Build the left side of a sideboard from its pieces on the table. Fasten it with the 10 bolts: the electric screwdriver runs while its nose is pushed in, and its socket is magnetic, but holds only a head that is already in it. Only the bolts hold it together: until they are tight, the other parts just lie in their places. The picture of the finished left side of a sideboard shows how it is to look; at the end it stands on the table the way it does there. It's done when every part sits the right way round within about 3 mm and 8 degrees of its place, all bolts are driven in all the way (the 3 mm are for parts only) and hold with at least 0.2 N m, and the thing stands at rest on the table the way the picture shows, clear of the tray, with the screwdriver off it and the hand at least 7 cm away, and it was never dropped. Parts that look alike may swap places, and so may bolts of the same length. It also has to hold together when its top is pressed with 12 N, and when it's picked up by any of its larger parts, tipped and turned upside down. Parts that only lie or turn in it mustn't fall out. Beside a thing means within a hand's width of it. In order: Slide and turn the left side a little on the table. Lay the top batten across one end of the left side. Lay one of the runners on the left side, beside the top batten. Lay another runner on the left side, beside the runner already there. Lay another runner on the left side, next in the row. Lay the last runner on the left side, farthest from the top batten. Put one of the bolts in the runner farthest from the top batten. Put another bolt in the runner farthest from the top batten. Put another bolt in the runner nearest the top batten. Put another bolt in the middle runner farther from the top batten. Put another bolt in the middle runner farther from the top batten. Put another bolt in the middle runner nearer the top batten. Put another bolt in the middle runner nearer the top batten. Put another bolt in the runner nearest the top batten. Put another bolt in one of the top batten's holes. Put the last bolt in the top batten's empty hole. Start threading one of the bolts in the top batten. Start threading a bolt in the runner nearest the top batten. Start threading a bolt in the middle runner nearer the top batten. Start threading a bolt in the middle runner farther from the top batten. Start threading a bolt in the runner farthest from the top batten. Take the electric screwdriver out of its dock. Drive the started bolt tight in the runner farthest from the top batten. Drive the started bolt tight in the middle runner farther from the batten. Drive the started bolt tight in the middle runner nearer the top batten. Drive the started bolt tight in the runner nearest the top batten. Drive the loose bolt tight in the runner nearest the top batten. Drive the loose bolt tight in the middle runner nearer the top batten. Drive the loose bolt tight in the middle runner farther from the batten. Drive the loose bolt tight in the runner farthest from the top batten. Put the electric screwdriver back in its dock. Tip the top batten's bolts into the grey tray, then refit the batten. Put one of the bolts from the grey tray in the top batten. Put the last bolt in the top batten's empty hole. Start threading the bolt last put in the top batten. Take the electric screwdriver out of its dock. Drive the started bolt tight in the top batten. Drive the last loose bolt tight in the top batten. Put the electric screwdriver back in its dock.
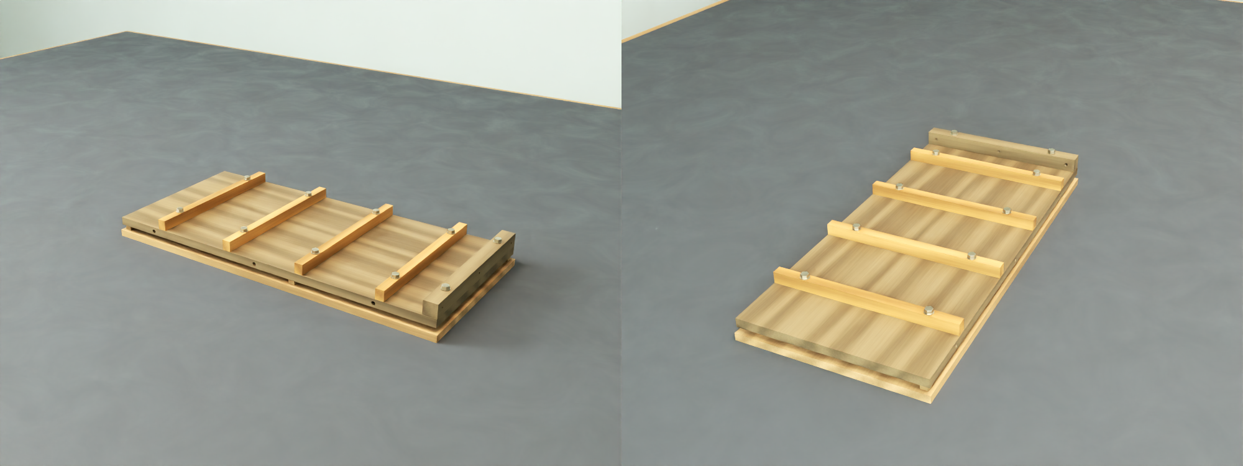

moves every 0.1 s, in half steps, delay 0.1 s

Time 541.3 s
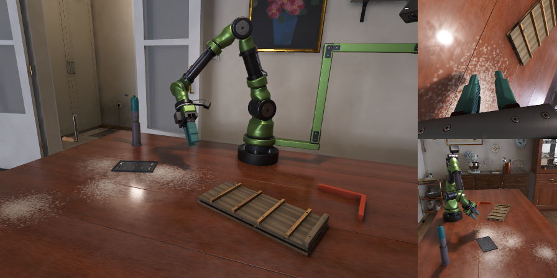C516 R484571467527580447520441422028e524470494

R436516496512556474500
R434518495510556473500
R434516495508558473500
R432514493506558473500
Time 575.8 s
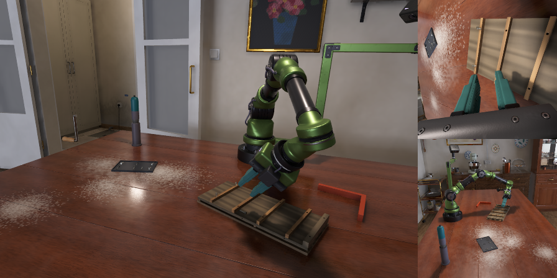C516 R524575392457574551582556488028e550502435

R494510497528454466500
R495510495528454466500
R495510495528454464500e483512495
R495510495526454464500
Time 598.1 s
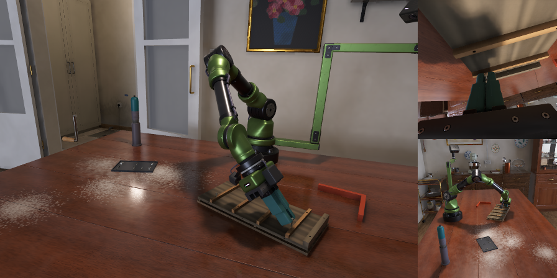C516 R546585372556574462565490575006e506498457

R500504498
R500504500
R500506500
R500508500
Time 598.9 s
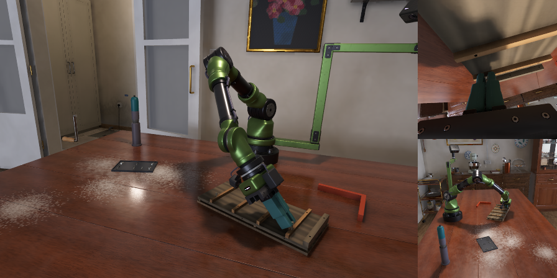C516 R546587372556574462565489575006e506499456

hold
R500502500
R500504500500500500515
R500504500500500500505
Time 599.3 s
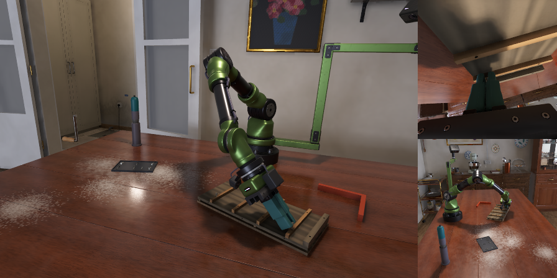C516 R546587372556574462565489575006e506500456

R500502500
hold
hold
R500498502
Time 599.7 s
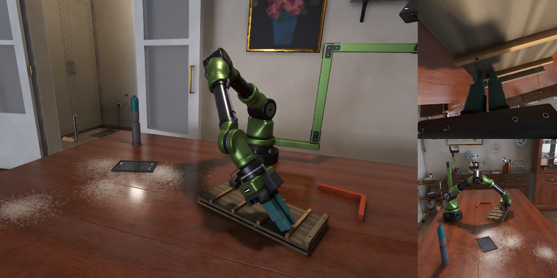C516 R546588372556574462565490575011e505500456

R498494502
R498490502
R498490502
R498490502
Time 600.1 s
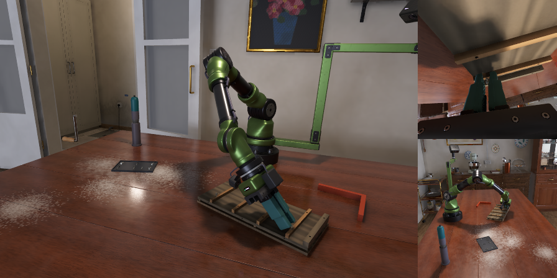C516 R546586372556574462565490575011e506499457

R498490502
hold
hold
R500500500
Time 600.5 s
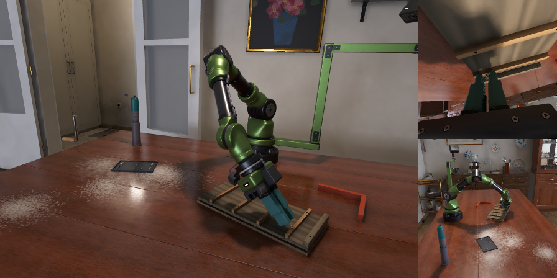C516 R546585372556574462565489575011e506498457

hold
Re481516507
hold
hold
hold
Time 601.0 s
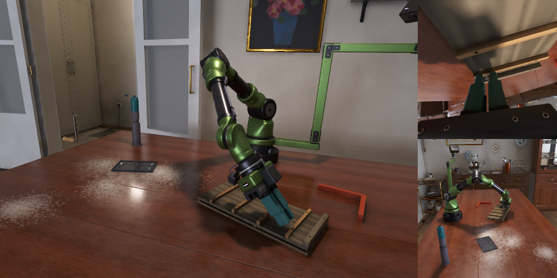C516 R546585372556574462565490575011e503500458

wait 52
R500498500
R498494502
R495486505502504498517
R486474512507512497500
R476460522513522494500
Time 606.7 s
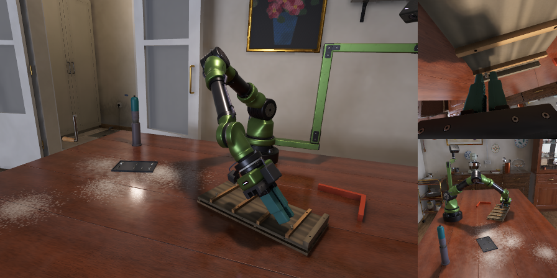C516 R545582373555574462567488573011e504497461

R464448533520534489500
R457440542527544486500
R450446549529550484500
R445456552527552482500
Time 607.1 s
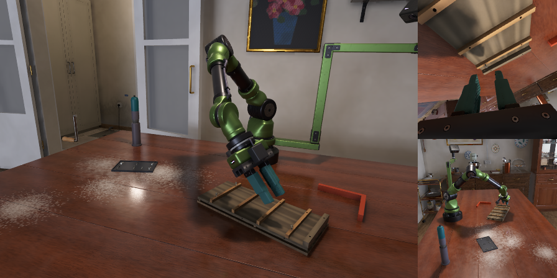C516 R536571381550576459583472549028e509484472

R440466555527554482500
R438474559528554480500
R437480561526554480500
R437484561524554480500
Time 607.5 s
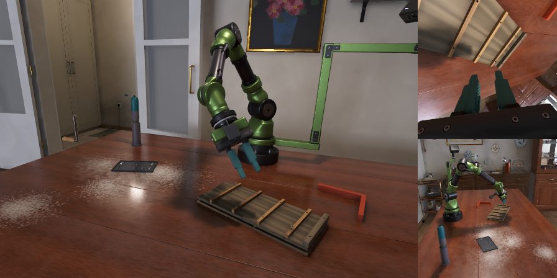C516 R523564394543578455588453504028e517475483

R436484560522556479500e538474528
R434484558522556479500
R434484556520554479500e534482516
R432484556518556477500
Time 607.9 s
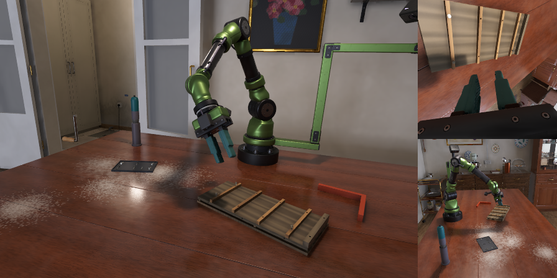C516 R508560407535580451572443460028e525470489

R432486556518556477500
R433490554518556477500e511494506
R431496554514556476500
R431500552512556476500
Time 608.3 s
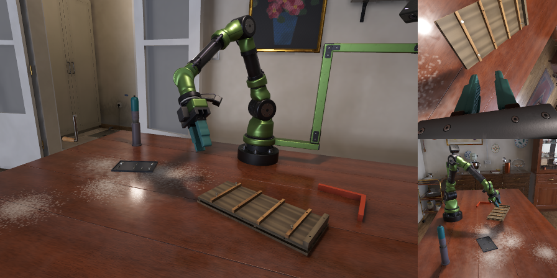C516 R493557419528581448536441428028e527469491

R429506553512556474500
R427510553512556474500e483508493
R427512551510556473500
R427514551508556473500
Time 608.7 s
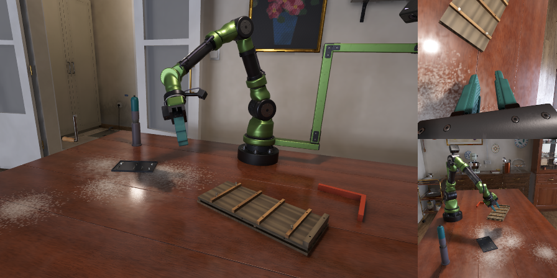C516 R479559430521580445495444417028e525469491

R425516553507556471500
R425516551505556470500e465518490
R425516553504556472500
R425516553503556472500
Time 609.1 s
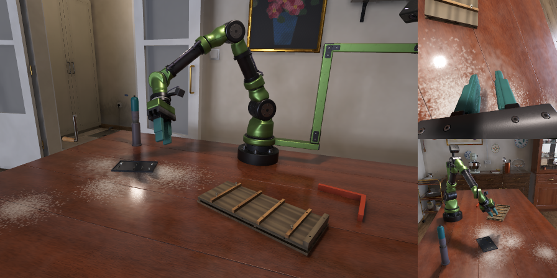C516 R461562443513579441444457429028e515474490

R427524553501556470500e455530491
R433534548499554467500
R440548543499554467500
R445558540499554469500
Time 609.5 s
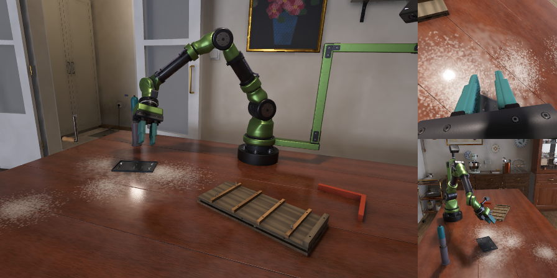C516 R445569454507577437411476460028e504482488

R450564534497550471500e450550482
R455564529496544475500
R466556521497534481500
R479544517498522488500
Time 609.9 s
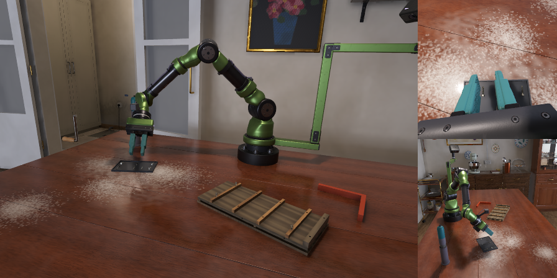C516 R435582461500575434400496495028e494492486

R491528509499510494500
R497514504500504498500
hold
hold
